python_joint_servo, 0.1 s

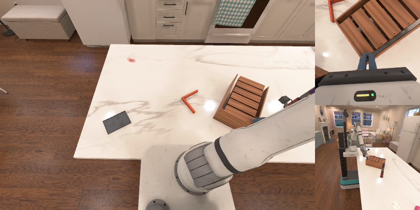R joints 71 29 124 44 42 -132, 294 -350 134, 41 25 -88, 42 -91 -6, 6. Torso joints 502. Base. Head 0 58. Camera -7 150 759, 53 0 -85, 0 -100 0
arm.servo_j([1.236, 0.510, 2.162, 0.769, 0.741, -2.301])
arm.gripper.move(0.006)
torso.move(0.502)
base.move(0.000, 0.000, 0.000)
head.move(0.001, 1.010)

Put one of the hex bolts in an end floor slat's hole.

arm.servo_j([1.236, 0.518, 2.162, 0.774, 0.735, -2.307])
arm.gripper.move(0.000)
